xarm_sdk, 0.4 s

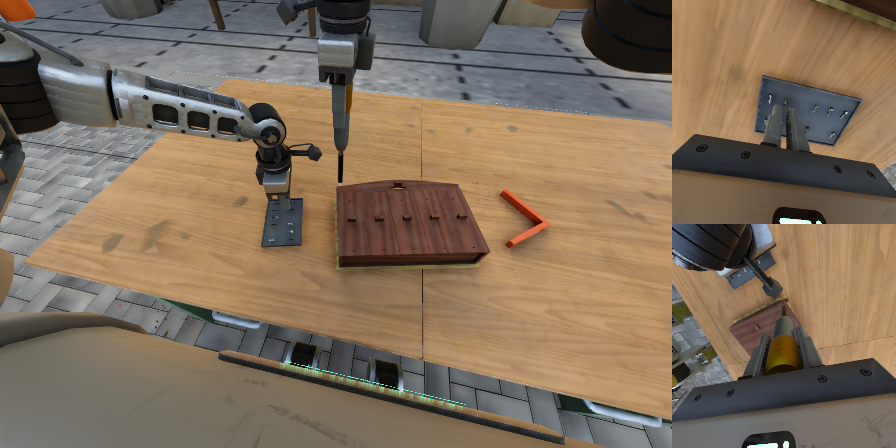R 501 82 1015, 0 0 -100, 100 0 0, 34. L 455 212 795, 0 0 -100, -97 -26 0, 8. Base. Head 11 55. Camera 111 14 1231, 57 11 -82, 20 -98 0
right.set_servo_cartesian([500.5, 82.1, 1015.2, 179.9, 0.0, 90.1])
right.set_gripper_position(265)
left.set_servo_cartesian([454.6, 211.6, 795.1, 180.0, 0.1, -75.1])
left.set_gripper_position(63)
base.move(0.0, 0.0, 0.0)
head.move(11.3, 54.8)

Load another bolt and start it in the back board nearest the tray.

right.set_servo_cartesian([499.5, 87.5, 1008.8, 179.9, 0.0, 90.1])
right.set_gripper_position(190)
left.set_servo_cartesian([453.2, 212.3, 783.1, 180.0, 0.1, -75.1])
left.set_gripper_position(70)
